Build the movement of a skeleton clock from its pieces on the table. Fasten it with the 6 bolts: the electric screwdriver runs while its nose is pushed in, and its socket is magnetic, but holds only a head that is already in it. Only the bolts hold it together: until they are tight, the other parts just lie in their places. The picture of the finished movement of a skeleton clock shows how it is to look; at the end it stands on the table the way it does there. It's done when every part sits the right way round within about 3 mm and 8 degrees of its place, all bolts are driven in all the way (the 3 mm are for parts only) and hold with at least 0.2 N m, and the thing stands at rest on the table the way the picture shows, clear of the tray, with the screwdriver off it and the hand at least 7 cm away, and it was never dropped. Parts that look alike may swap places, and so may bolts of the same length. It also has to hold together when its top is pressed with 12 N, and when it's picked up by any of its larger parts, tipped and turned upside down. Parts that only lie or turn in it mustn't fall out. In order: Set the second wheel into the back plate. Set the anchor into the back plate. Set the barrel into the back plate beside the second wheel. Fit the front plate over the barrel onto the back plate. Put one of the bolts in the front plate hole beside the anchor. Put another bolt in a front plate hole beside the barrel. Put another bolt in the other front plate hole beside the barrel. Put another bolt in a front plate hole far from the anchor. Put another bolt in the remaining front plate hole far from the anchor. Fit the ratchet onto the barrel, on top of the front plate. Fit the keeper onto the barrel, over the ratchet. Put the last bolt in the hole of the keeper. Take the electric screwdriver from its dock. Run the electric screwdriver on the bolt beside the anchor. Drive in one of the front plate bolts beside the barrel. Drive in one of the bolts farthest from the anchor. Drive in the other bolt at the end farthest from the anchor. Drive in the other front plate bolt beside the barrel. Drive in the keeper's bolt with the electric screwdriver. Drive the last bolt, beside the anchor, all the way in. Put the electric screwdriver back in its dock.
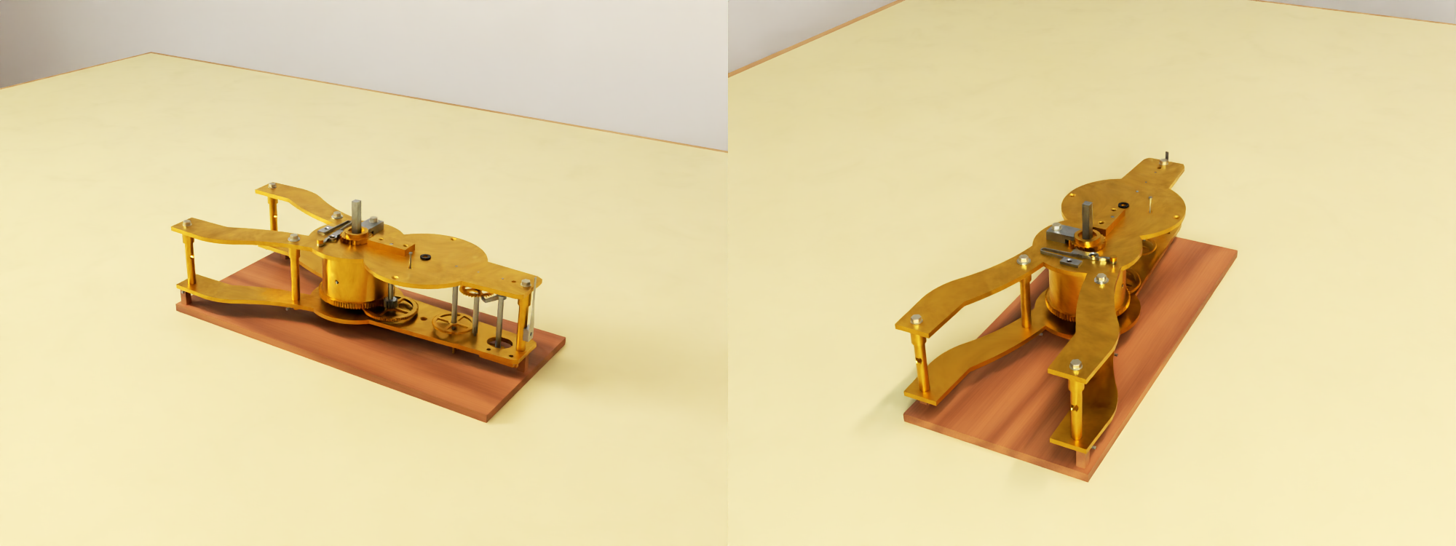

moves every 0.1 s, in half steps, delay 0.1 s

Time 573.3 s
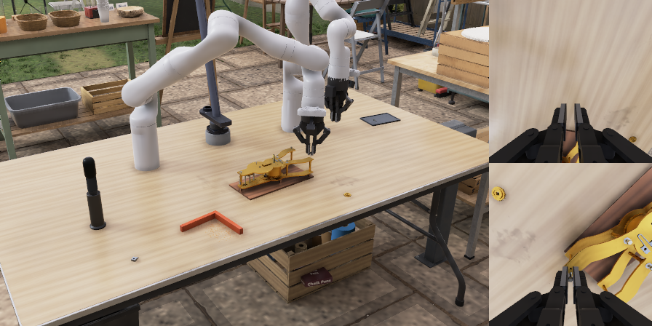C526 R555693668496600499401496516006e482585654 L580676712499600496573498431010e543544757

R500506500
R499506502
R500506500
hold
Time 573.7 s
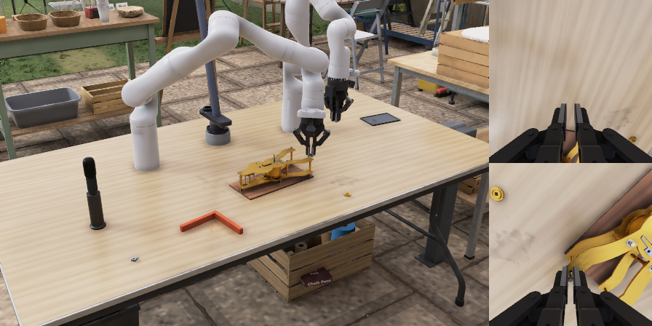C526 R555695668496600499401496516006e483586654 L580676712499600496573498431010e543544757

R500502500
R500502500
R500504500
hold
